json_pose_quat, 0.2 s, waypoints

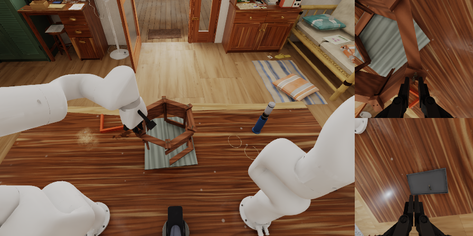R 210 -678 153, -21 17 -96, 87 -41 -26, 2. L 365 151 214, 0 0 -100, -79 62 0, 17. Camera -83 -3 804, 64 -2 -77, -4 -100 0
{"right": {"position": [0.210, -0.678, 0.153], "rotation": [0.128, -0.840, -0.526, 0.047], "gripper": 0.002}, "left": {"position": [0.365, 0.151, 0.214], "rotation": [0.000, 0.438, -0.899, -0.002], "gripper": 0.017}}

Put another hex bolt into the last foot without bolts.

{"right": {"position": [0.221, -0.656, 0.188], "rotation": [0.154, -0.869, -0.460, 0.096], "gripper": 0.000}, "left": {"rotation": [0.000, 0.438, -0.899, -0.001], "gripper": 0.021}}
